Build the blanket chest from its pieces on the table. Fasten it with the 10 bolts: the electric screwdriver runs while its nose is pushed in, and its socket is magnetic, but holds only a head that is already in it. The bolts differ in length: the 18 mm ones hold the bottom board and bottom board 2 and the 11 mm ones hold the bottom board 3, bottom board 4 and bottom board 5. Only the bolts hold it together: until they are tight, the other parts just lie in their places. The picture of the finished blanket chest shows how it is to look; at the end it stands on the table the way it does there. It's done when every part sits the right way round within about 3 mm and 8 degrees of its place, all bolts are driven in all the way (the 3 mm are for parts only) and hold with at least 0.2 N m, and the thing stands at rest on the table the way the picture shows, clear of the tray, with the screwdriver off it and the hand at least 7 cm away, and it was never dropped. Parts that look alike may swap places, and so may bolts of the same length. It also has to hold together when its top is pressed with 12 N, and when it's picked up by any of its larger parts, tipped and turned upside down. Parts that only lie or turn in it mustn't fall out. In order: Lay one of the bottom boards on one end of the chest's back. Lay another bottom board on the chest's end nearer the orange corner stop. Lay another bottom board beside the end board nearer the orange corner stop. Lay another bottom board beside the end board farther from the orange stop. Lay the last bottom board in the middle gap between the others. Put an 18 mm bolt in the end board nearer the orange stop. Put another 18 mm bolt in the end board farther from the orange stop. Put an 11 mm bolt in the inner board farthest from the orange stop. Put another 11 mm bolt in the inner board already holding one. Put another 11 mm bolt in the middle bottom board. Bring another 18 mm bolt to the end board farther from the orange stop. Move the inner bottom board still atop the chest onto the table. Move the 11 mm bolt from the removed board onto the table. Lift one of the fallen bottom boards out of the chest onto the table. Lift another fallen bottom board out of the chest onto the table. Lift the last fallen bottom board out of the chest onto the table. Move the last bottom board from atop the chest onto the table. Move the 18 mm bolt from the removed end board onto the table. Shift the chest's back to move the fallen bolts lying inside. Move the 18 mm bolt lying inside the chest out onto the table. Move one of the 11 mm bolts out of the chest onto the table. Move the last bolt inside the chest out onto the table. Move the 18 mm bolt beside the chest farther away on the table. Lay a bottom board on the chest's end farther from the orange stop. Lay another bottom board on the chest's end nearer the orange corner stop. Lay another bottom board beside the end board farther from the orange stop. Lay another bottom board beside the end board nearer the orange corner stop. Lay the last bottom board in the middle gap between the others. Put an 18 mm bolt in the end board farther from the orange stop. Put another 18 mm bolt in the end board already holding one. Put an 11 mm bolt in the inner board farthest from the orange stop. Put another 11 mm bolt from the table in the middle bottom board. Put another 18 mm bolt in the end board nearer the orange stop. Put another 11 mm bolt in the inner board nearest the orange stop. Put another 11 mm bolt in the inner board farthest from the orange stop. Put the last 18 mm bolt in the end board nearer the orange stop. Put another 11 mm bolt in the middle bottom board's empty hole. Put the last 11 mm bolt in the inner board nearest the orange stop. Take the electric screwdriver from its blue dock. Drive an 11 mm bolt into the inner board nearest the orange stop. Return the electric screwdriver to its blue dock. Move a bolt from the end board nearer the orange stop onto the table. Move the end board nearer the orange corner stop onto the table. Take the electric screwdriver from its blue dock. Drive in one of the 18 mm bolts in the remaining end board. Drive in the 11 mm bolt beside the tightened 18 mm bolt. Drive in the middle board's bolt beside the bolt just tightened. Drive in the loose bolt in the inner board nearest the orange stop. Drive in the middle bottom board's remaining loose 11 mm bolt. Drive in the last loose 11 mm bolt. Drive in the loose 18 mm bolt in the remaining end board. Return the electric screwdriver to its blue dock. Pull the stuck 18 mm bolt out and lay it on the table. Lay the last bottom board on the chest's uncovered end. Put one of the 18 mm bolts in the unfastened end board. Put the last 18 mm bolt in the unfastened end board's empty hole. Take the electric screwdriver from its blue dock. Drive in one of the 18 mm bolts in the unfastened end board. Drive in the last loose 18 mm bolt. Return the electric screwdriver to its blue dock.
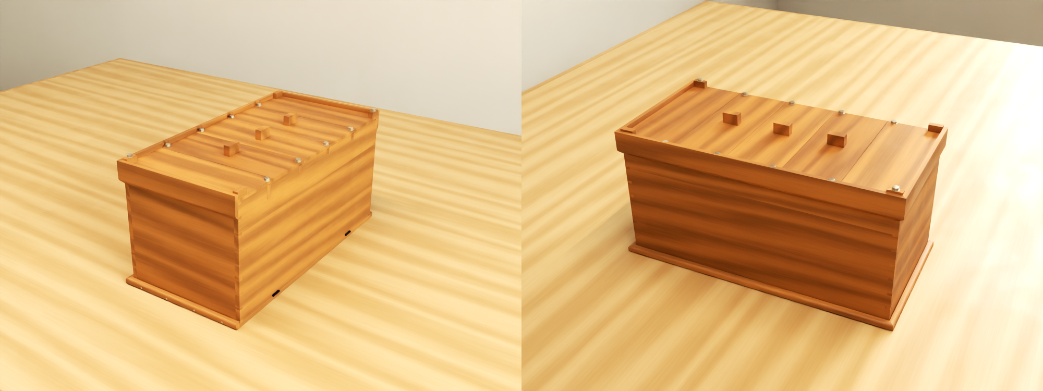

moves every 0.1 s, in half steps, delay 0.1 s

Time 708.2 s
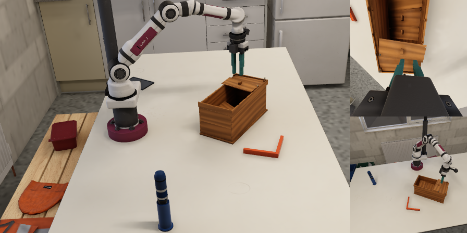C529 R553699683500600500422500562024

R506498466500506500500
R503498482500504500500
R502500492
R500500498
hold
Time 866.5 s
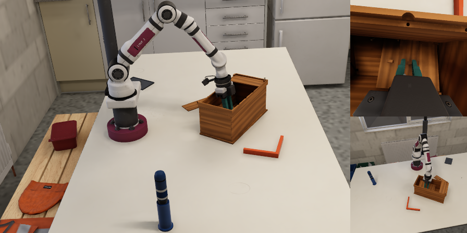C529 R540733651515598491441501419017

hold
hold
hold
hold
hold
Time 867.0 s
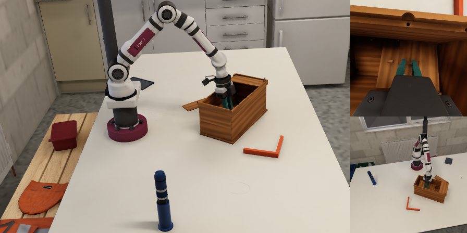C529 R540733651515598491441501419017

hold
hold
hold
hold
hold
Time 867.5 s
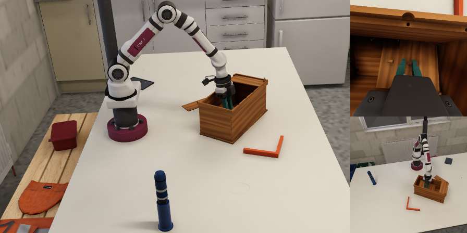C529 R540733651515598491441501419017

R500500500502500500500
R502498500502500502500
R502498500502500504500
R502496500504500506500
R502496498504500506500
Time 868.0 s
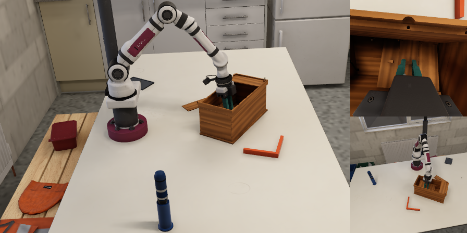C529 R540733651513599492441501419017

R502494500506500508500
R502494500507500510500
R502494500507500510500
R502494500506500508500
R504494500506500508500
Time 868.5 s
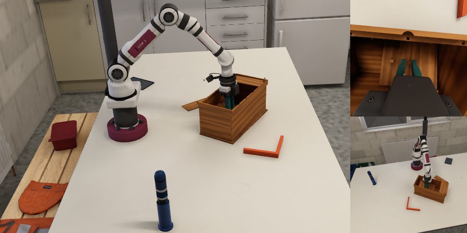C529 R541731651505600498441501419017

R502492500506500508500
R502492500506500508500
R500494498506500508500
R500494498504500508500
R500496498502500506500
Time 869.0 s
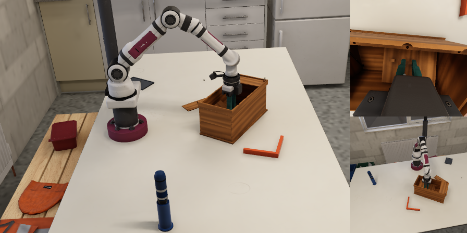C529 R541730651498600504441502419017

hold
hold
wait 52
R500498500
R500494500
R500490502
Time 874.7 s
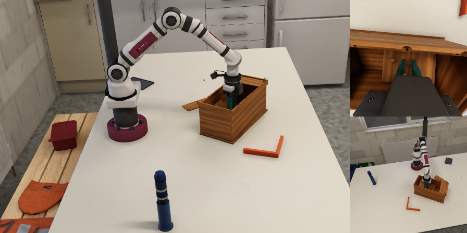C529 R541729651496600504441501419017

R498484502
R498476502
R496468500
R496458500
R500452500
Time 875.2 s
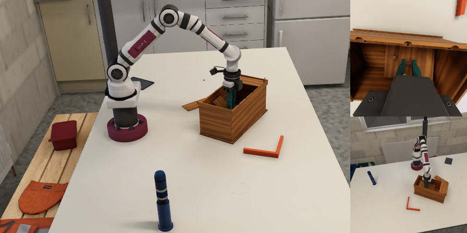C529 R541724651496600504441501419017

R502446500
R502442498
R504436496
R502432500
R502430500
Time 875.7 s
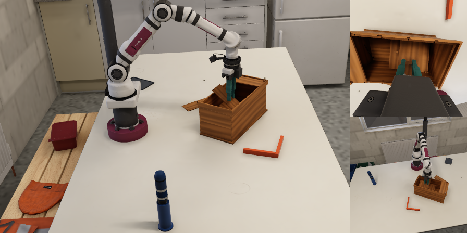C529 R541709651496600504441501419017

R500426498500502500500
R497430488498506498500
R490440468492514494500
R483454445485522491500
R478470423481530487500
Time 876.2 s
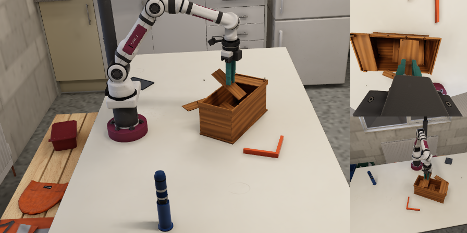C529 R540691648499600502438501422017

R475486405479534485500
R474500393477534487500
R472514389477532487500
R472528391477532489500
R470542393477530489500
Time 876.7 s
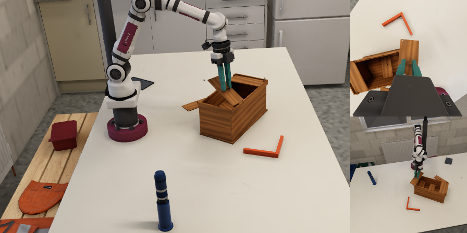C529 R534689624509598484418498442017

R470554399479528491500
R473562407479526491500
R475570413479524491500
R478580423481522491500
R480590435482522493500
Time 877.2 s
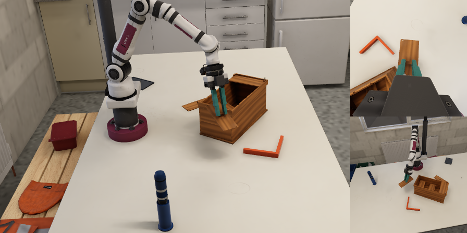C529 R527703599511593465406498465017

R483596445484520495500
R483598453484518495500
R484592463486516495500
R488582473490514495500
R493564480492510496500
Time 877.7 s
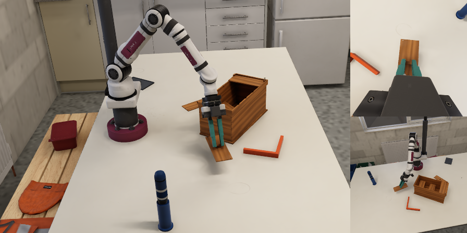C529 R523727584508587451402498482017

R497546488
R500528496498502498500
hold
hold
hold
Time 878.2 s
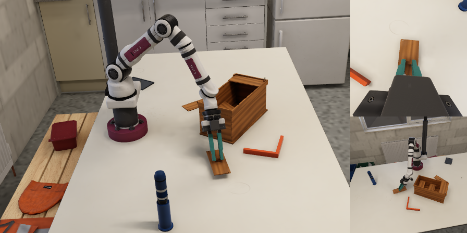C529 R522737581507584447401500488017

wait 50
R500502500
R500504500
R500510500
R498516500
R498518500
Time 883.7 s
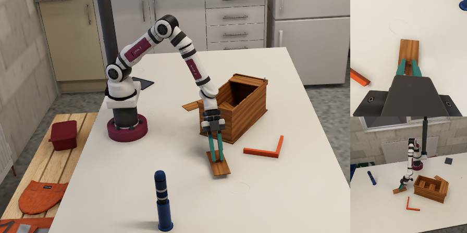C529 R522738581507585447401500487017

R500516502
R500514502
R502510500
hold
R500502500500500500509
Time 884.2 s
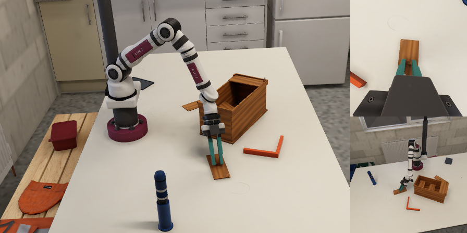C529 R522742582507585447401500487017

R500502500
R500502500500500502515
R500500500500500500513
hold
hold
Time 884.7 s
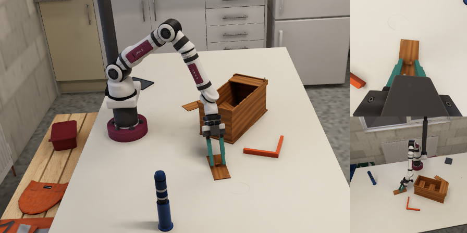C529 R522743582506585447401499487032

hold
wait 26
R500496500
R500490500
R502476504
R502458506500498502504
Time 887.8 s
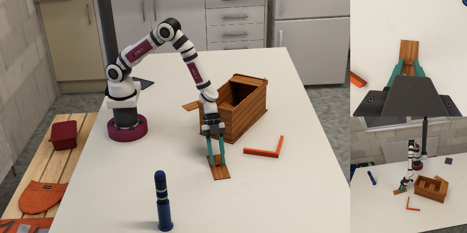C529 R522741582507585447401500487030

R505440512502494502500
R505424520504492502500
R510416530506488502500
R514412539508484502500
R517412551510482503500
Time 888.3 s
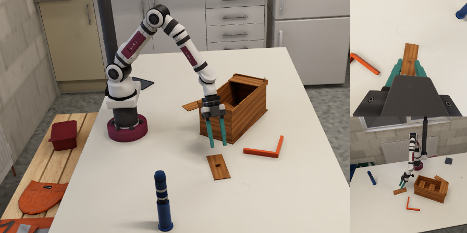C529 R524723587510586450402500480034

R519416559510482503500
R522420565510482503500
R524426571510480503500
R528434577510478505500
R530442580510478505500
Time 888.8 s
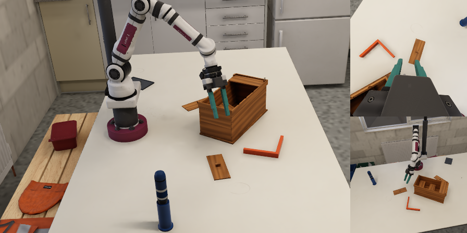C529 R529701603516590459407500463034

R535448586510478505500
R535456594510478505500
R535466598510476505500
R534474600512476505500
R532484602512474505500
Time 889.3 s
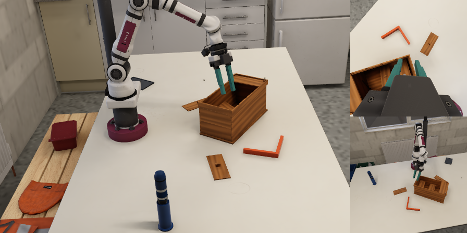C529 R537690627518594470416499445034

R530494605512474507500
R530510603512472507500
R532528600512470507500
R527544589512472507500
R518556571512474507500
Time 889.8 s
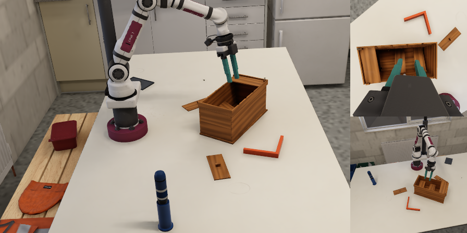C529 R545691653517597483432499426034

R511564547508480506500
R508570528506486504500
R505572514
R502572506
R502570502
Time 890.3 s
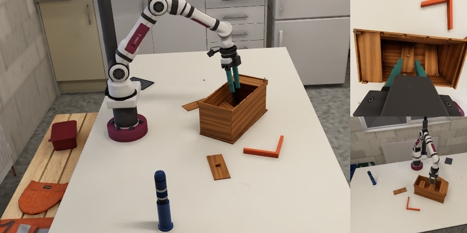C529 R547709662514598490442501418034

R502566500
R502560500
R502554500
R502542500
R502528500
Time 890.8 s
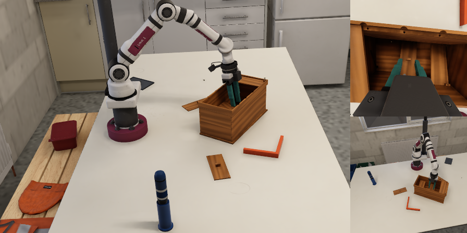C529 R547725662515598491442501418034

R500516500
hold
hold
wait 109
R500502500500500500496
R502506500498500498500
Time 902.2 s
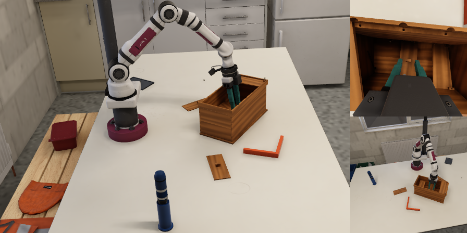C529 R548727662515598491442501418034

R502510500496500494500
R500514498491500488500
R500518498491500486500
R502518500491498488500
R502518502493498490500
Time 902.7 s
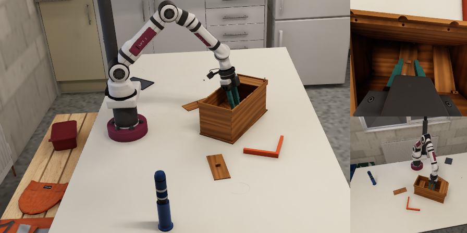C529 R548731662521597486442501418030

R500514502
R498510500
R498508500
hold
hold
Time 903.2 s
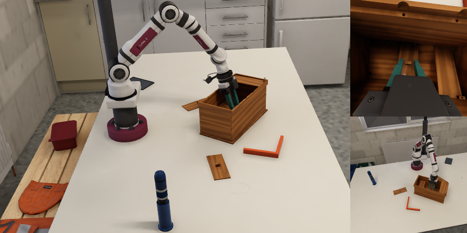C529 R548734662526595483443501418030

R502500500500500498478
hold
R500500500500500500500
hold
hold
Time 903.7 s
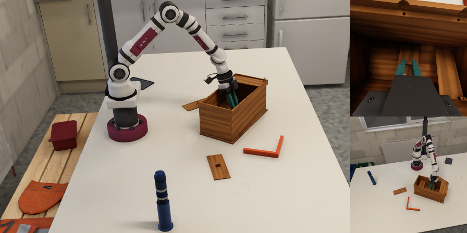C529 R548734662526595483443501418017

hold
hold
hold
hold
hold
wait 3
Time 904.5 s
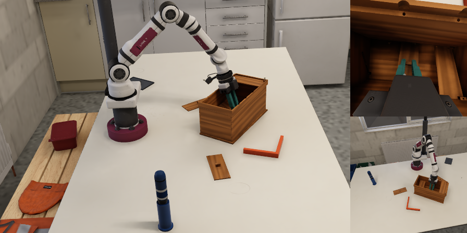C529 R548734662526595483443501418017

R500498500502500502500
hold
R500496500502500504500
R502494500504500506500
R502492498506500508500
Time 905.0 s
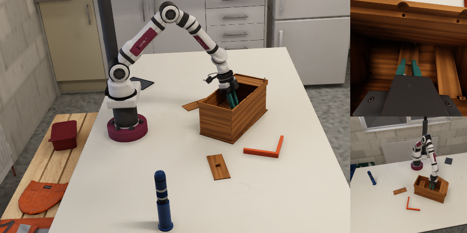C529 R548734662525596484443501418017

R502492498507500510500
R502492498507500510500
R504494498507500510500
R504494498506500508500
R502494498506500508500
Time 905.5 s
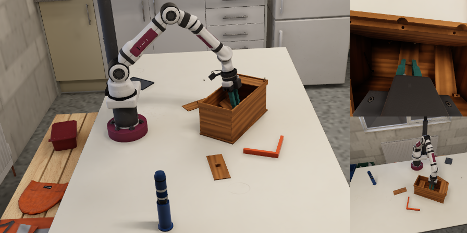C529 R549732662517598490443501418017

R500494500506500508500
R500494500505500510500
R502494500504500508500
R502494500504500506500
R500496500504500504500
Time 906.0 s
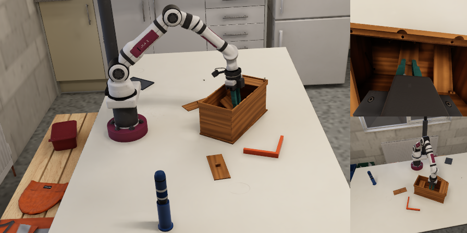C529 R549730661509599495443501418017

hold
hold
hold
hold
hold
